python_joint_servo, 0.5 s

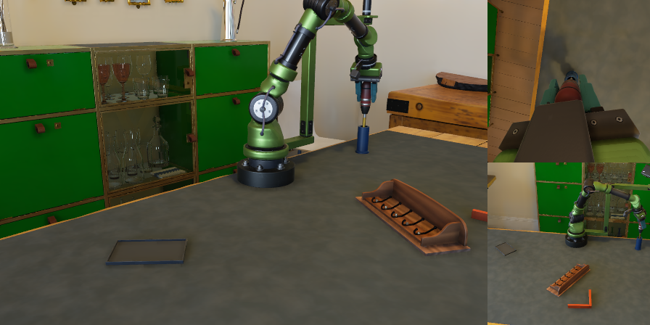R joints -32 24 62 102 -32 53 -27, 27 464 195, -13 35 -93, 93 36 0, 38. Camera 920 -933 443, -71 65 -29, 68 74 0
arm.servo_j([-0.566, 0.426, 1.081, 1.787, -0.565, 0.932, -0.468])
arm.gripper.move(0.038)

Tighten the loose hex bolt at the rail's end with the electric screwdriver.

arm.servo_j([-0.539, 0.371, 1.048, 1.623, -0.574, 1.169, -0.498])
arm.gripper.move(0.000)
